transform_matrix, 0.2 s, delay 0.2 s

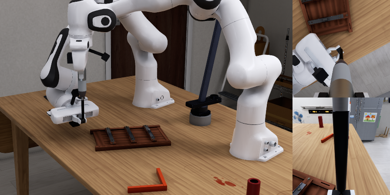R 580 -54 109, 0 99 -17, 100 0 0, 2. L 580 -43 305, -1 1 -100, 53 85 0, 32. Camera 1359 1529 774, -54 -78 -31, -83 56 2
right matrix: 0.000 1.000 -0.005 0.580 0.172 0.005 0.985 -0.054 0.985 -0.001 -0.172 0.109; gripper: 0.002
left matrix: -0.848 0.530 -0.012 0.580 0.530 0.848 0.007 -0.043 0.014 -0.001 -1.000 0.305; gripper: 0.032

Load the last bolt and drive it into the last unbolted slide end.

right matrix: -0.001 1.000 -0.004 0.580 0.165 0.004 0.986 -0.054 0.986 0.000 -0.165 0.108; gripper: 0.000
left matrix: -0.202 0.979 -0.007 0.581 0.979 0.202 0.007 -0.042 0.008 -0.005 -1.000 0.306; gripper: 0.000
